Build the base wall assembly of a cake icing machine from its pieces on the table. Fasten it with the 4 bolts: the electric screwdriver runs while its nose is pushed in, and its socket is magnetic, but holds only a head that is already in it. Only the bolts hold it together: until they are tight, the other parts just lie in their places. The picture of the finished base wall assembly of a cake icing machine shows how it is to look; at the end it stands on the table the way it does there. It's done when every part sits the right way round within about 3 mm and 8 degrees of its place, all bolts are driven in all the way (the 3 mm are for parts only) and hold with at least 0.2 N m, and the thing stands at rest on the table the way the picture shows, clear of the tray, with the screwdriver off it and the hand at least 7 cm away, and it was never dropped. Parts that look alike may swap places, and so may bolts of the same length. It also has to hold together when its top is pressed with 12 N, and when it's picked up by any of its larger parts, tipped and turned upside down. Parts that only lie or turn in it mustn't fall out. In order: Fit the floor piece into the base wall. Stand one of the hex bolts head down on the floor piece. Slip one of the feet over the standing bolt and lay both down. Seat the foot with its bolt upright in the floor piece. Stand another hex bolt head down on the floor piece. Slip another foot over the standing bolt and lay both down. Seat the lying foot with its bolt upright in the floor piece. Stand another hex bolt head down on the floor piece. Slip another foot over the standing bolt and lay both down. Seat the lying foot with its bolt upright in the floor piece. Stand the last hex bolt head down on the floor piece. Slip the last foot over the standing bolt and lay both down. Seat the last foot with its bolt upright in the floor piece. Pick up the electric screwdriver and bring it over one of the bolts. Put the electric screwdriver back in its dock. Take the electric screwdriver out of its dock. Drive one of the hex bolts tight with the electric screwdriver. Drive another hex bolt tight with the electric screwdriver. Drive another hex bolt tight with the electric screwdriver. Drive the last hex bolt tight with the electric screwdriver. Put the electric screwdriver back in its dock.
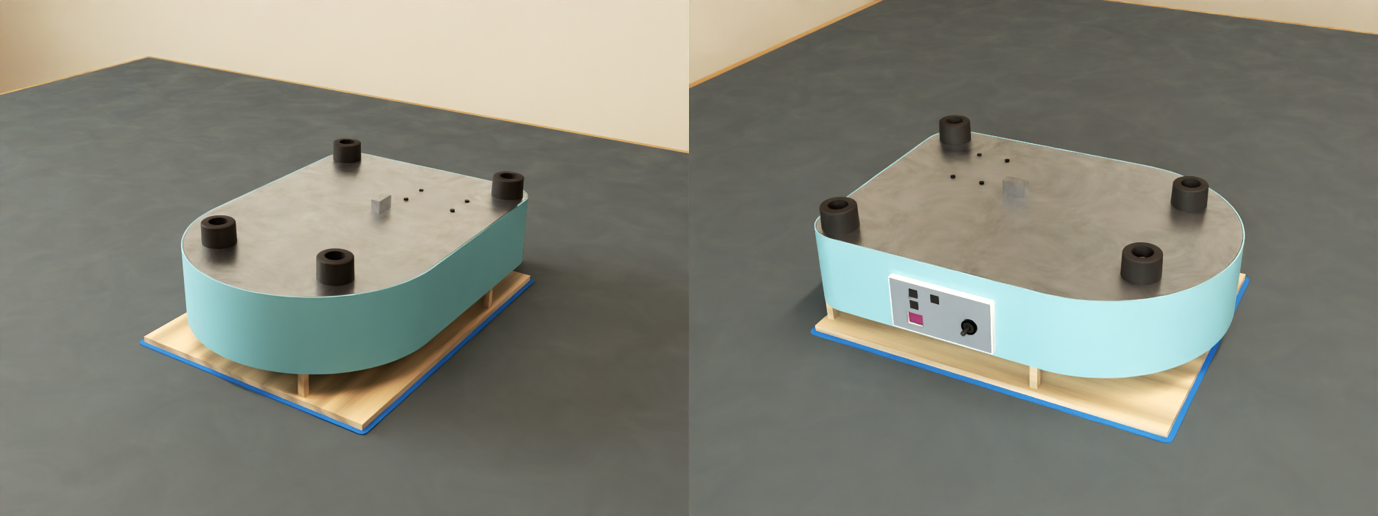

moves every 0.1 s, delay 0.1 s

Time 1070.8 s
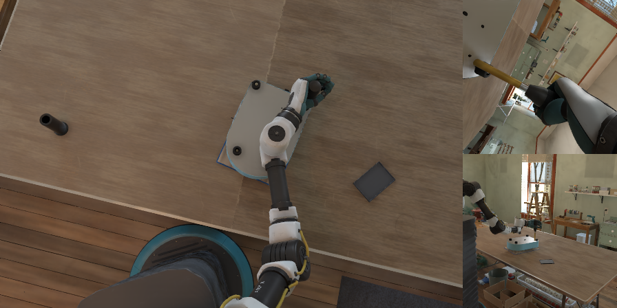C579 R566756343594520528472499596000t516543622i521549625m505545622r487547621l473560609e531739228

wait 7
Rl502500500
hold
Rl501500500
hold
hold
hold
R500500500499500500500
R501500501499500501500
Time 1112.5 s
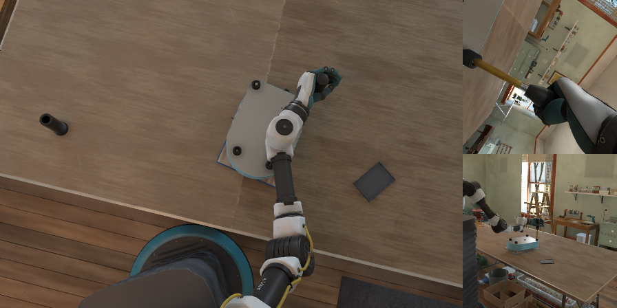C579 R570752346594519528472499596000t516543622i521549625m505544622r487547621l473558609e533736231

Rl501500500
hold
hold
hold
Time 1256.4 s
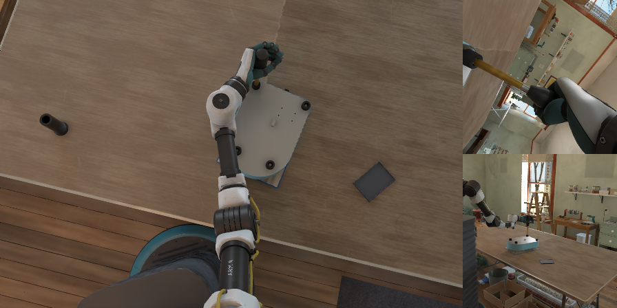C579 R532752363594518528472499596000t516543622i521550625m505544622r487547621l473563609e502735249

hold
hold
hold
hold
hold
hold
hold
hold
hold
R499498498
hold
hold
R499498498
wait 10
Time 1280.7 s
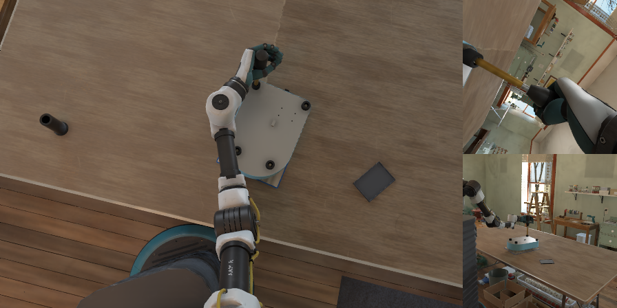C579 R532752363594517528472499596000t516543622i521549625m505544622r488546621l473558609e502735248

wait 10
Rt508519492
hold
hold
hold
hold
hold
Rl500501500
hold
hold
Rl501499500
Rt507519492
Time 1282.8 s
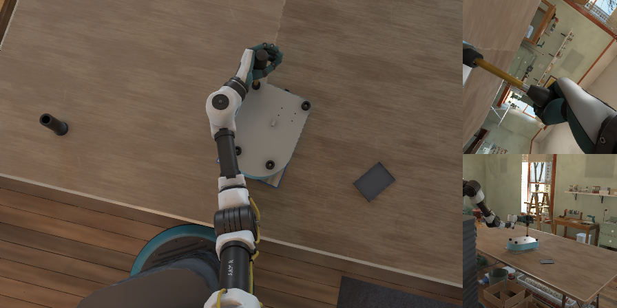C579 R532752363594517528472499596000t516543622i521549625m505544622r487547621l473560609e502735248

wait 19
Rl502499500
hold
hold
hold
Rl501499500
hold
hold
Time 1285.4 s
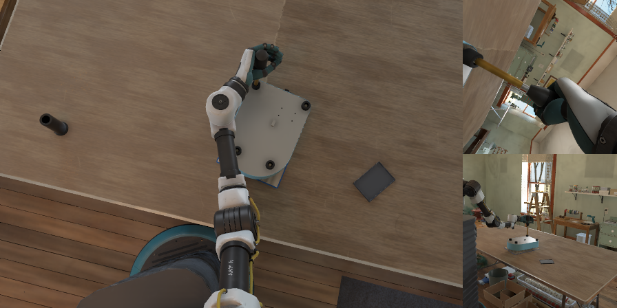C579 R532752363594517528472499596000t516543622i521549625m505544622r488547621l473560609e502735248

hold
Rl501498499
hold
hold
Rl501500500
Rl501501500
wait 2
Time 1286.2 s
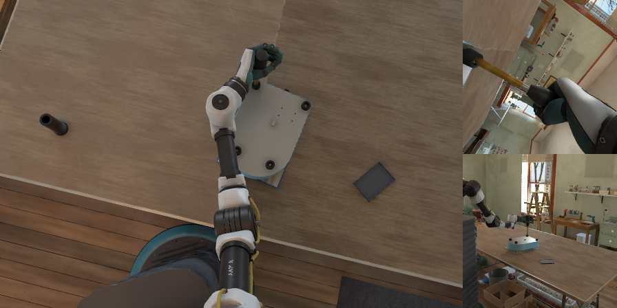C579 R532752363594517528472499596000t516543622i521549625m505544622r488547621l473558609e502735248

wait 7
R499497498
hold
R499497497
hold
hold
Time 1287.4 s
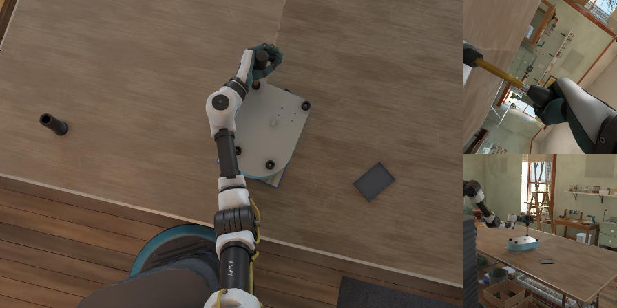C579 R532752362594517528472499596000t516543622i521549625m505544622r487547621l473559609e502736248

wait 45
Rt508519492
hold
hold
hold
hold
hold
hold
hold
hold
hold
hold
hold
hold
hold
hold
hold
hold
hold
hold
hold
hold
hold
hold
R500498499
hold
hold
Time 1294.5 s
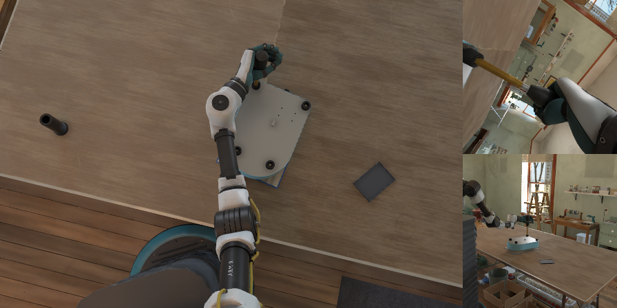C579 R532752362594517528472499596000t516543622i521549625m505544622r487547621l473559609e502736248

hold
hold
R499498498
hold
hold
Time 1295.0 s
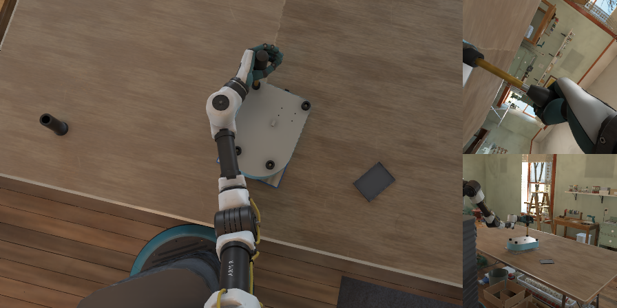C579 R532752362594517528472499596000t516543622i521549625m505544622r487547621l473559609e503736248

hold
hold
hold
hold
hold
hold
hold
hold
hold
hold
hold
hold
Rl500501500
hold
hold
Rl501500500
hold
hold
hold
hold
hold
hold
Rt507519492
hold
hold
hold
hold
hold
hold
hold
hold
hold
hold
hold
hold
hold
hold
hold
Rl502499500
hold
hold
Rl501500500
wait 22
Rl500499500
hold
Rl501499500
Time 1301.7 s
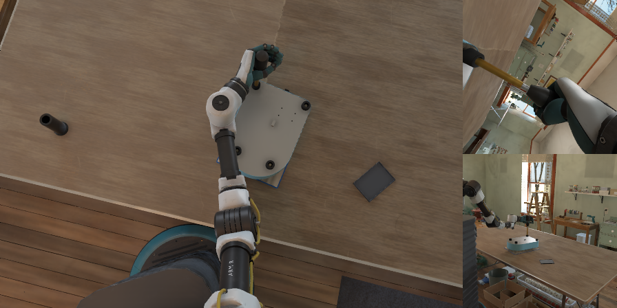C579 R532752362594517528472499596000t516543622i521549625m505544622r487547621l473560609e503736248

hold
Rl501499500
R499498499
hold
Rl501499500
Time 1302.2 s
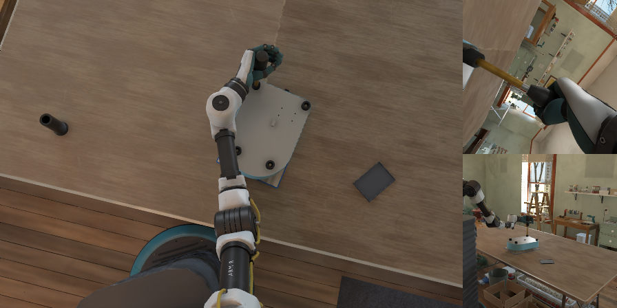C579 R532752362595517528472499596000t516543622i521549625m505544622r487547621l473560609e503736248

hold
hold
Rl501498499
hold
hold
Rl501500500
Rl501501500
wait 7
R499498499
R499499499
R499500499
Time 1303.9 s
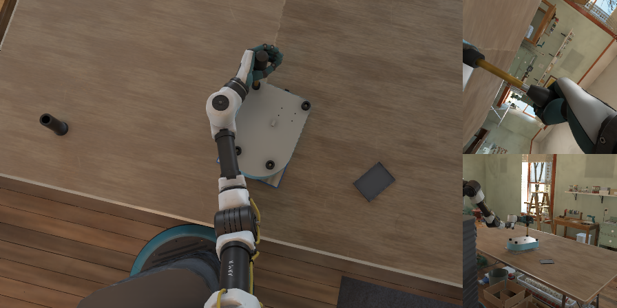C579 R532753362595517528472499596000t516543622i521549625m505544622r487547621l473559609e502736248

R499501498
R499502498
R499503498
R499503499
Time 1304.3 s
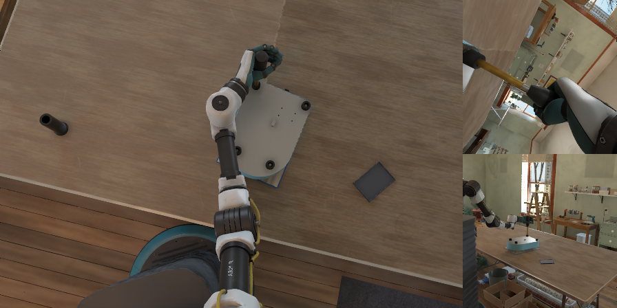C579 R532753362594517528472499596000t516543622i521549625m505544622r487547621l473559609e502735248

hold
hold
Rt508519492l501500500
hold
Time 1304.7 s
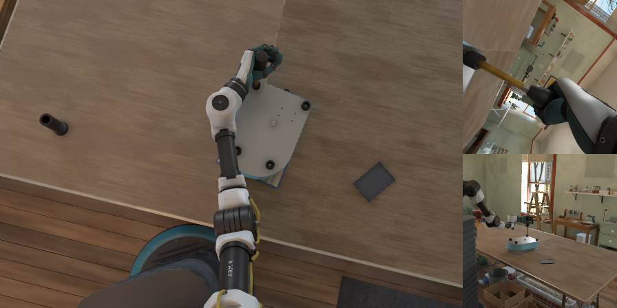C579 R532753363594518528472499596000t516543622i521549625m505544622r487547621l473559609e502735248

hold
hold
hold
hold
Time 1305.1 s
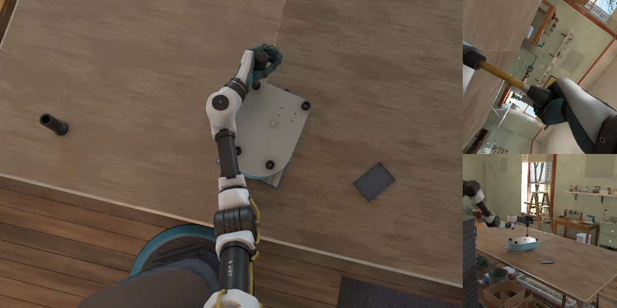C579 R532753363594518528472499596000t516543622i521549625m505544622r487547621l473559609e502735248

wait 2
R499504498
R499506498
R499506498
R499505498
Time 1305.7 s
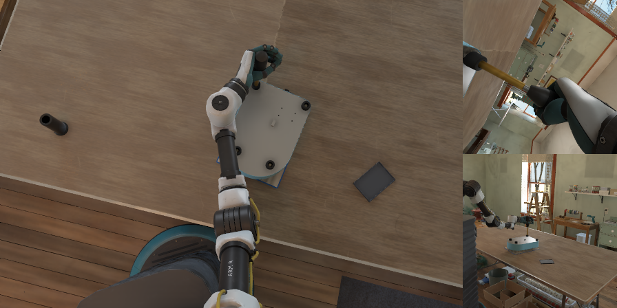C579 R532754363594518528472499596000t516543622i521549625m505544622r487547621l473559609e502735249

hold
R499505497
hold
hold
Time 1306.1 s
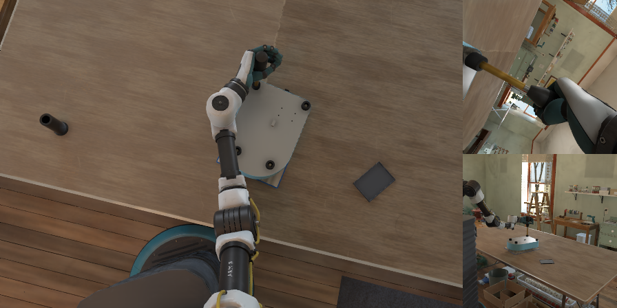C579 R532754362594518528472499596000t516543622i521549625m505544622r487547621l473559609e502735249

hold
hold
R499504498
hold
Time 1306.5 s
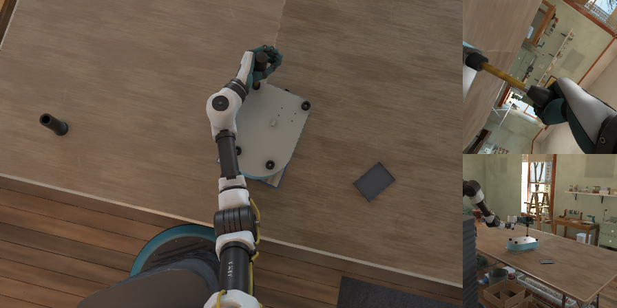C579 R532754362594518528472499596000t516543622i521549625m505544622r487547621l473559609e502735248

R499505498
hold
Rl501501500
R499505498
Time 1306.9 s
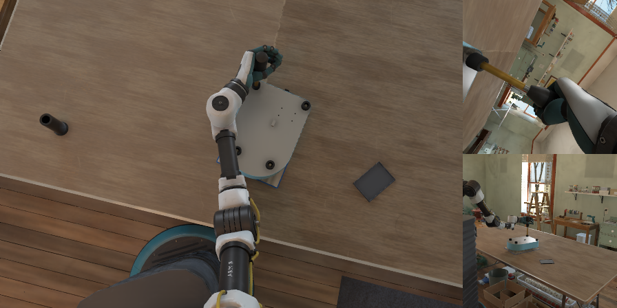C579 R532755363594518528472499596000t516543622i521549625m505544622r487547621l473559609e502735249

hold
hold
hold
Ri497477488
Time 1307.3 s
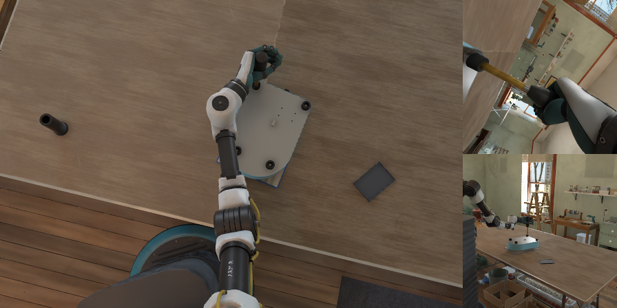C579 R532755363594518528472499596000t516543622i521549625m505544622r487547621l473560609e502735249

hold
hold
R499504498
hold
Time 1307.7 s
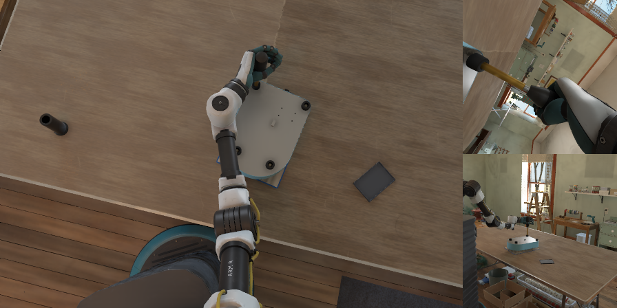C579 R532755363594518528472499596000t516543622i521550625m505544622r487547621l473560609e502735249

R499504498
R499505498
hold
hold
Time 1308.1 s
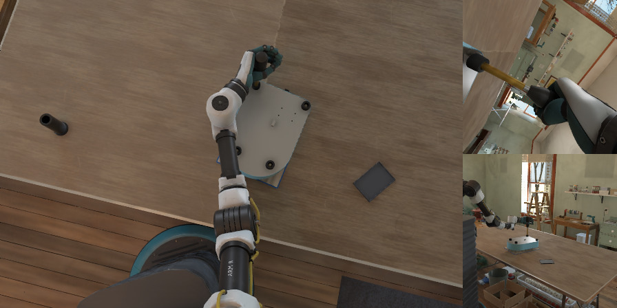C579 R532755363594518528472498596000t516543622i521550625m505544622r487547621l473560609e502735249

R499505497
hold
hold
hold
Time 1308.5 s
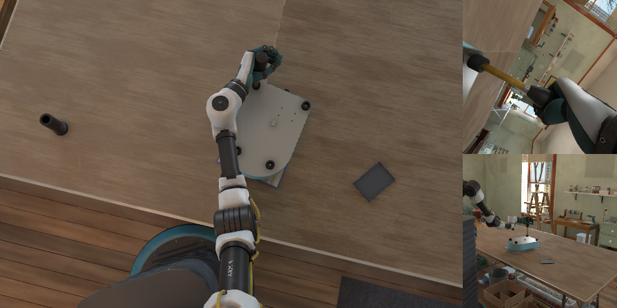C579 R532755363594518528472498596000t516543622i521550625m505544622r487547621l473560609e502735249

hold
hold
hold
hold
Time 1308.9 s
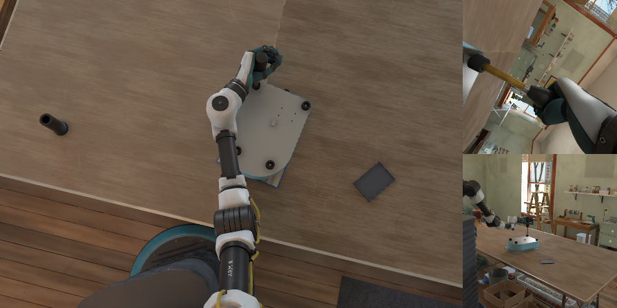C579 R532755363594518528472498596000t516543622i521550625m505544622r487547621l473560609e502735249

hold
hold
hold
hold
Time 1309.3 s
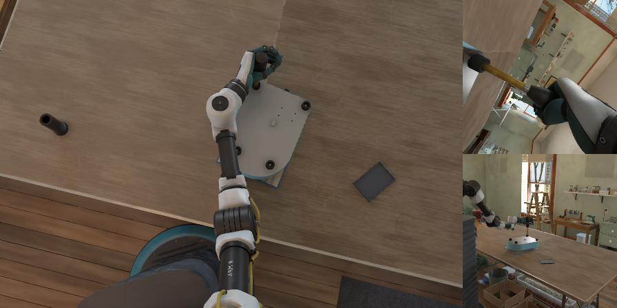C579 R532755363594518528472499596000t516543622i521550625m505544622r487547621l473560609e502735249

hold
R500504497
hold
R499505497
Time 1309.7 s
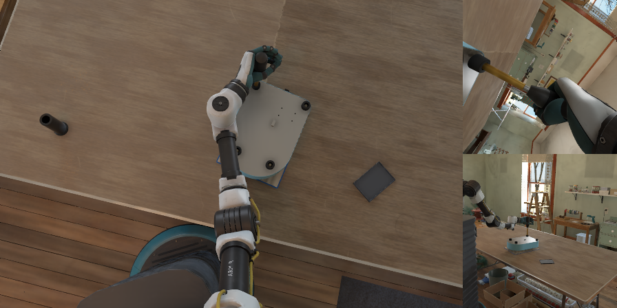C579 R532756363594518529471499596000t516543622i521549625m505544622r487547621l473560609e503735249

hold
hold
hold
hold
hold
hold
hold
hold
Rt507519492
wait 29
R500504498
R500499498
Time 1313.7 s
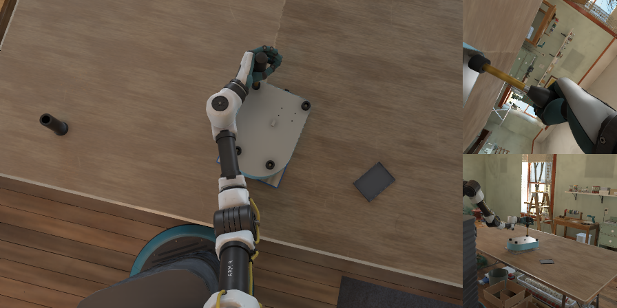C579 R532756363594518528472498596000t516543622i521549625m505544622r487547621l473560609e502735249

R499493497
R499489497
R499486498
R499481499
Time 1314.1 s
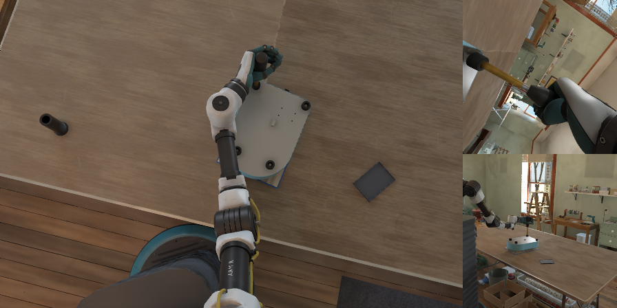C579 R532754362594518528472499596000t516543622i521550625m505544622r487547621l473560609e502736248

R499482498
R499490497
R499495498t506518493
hold
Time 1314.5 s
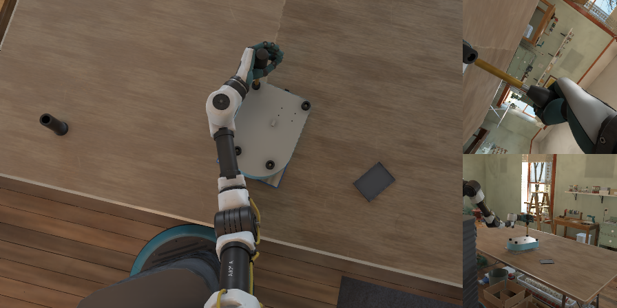C579 R532749362594517528472499596000t516543622i521550625m505544622r487547621l473560609e503736248

hold
R499497499
Rt506519492
hold
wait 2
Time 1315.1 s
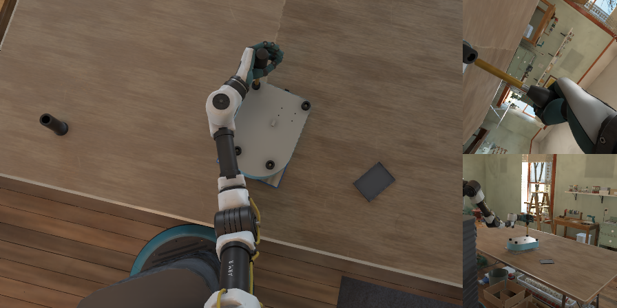C579 R532749362594517528472499596000t516543622i521550625m505544622r487547621l473561609e502736248

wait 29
Rt505518493l502501500
hold
hold
Rl501501500
hold
hold
hold
hold
hold
hold
hold
hold
hold
hold
hold
hold
hold
hold
hold
hold
Rl501500500
hold
hold
hold
hold
hold
hold
hold
hold
hold
hold
hold
hold
hold
hold
hold
hold
hold
hold
hold
R500493498
R502486496
R510480490
R521481481500500501500
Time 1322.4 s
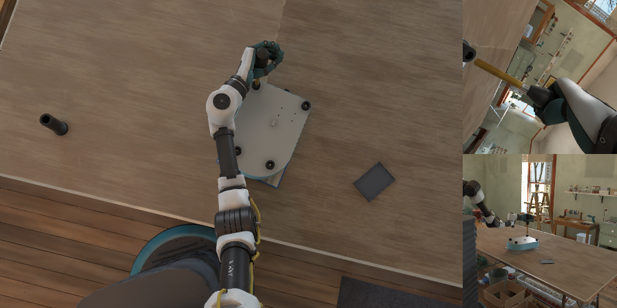C579 R532748362594517528472499596000t516543622i521550625m505544622r487547621l473562609e503736247

R530483474
R533483472
R533482472499501501500
R531483474
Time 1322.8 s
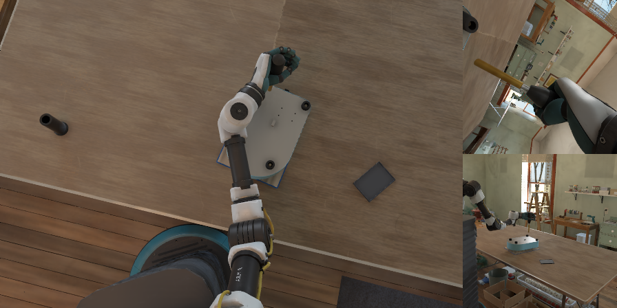C579 R543741353594518528471499596000t516543622i521550625m505544622r487547621l473562609e513740239

R524491480
R513502488
R503508495
hold
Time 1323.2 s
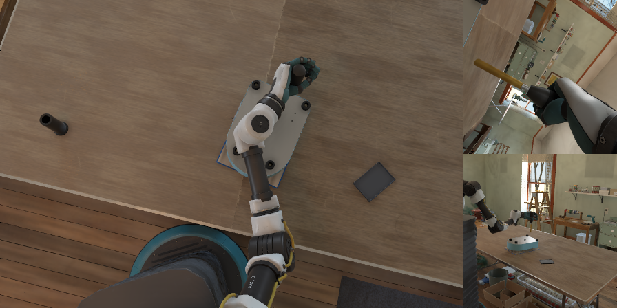C579 R553738346594519528472500596000t516543622i521549625m505544622r487547621l473562609e523740233

R499500499
hold
hold
hold
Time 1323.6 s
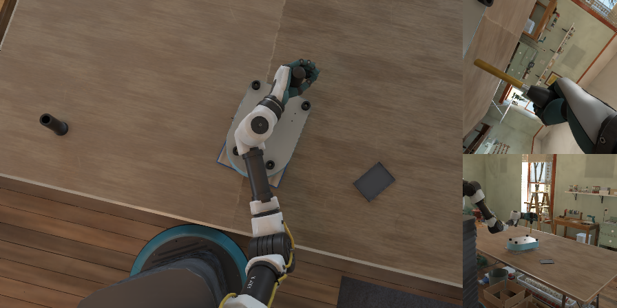C579 R553740346594519527472500596000t516543622i521550625m505544622r487547621l473562609e523740232

B500502504
B501506514
B502512526
B502518537
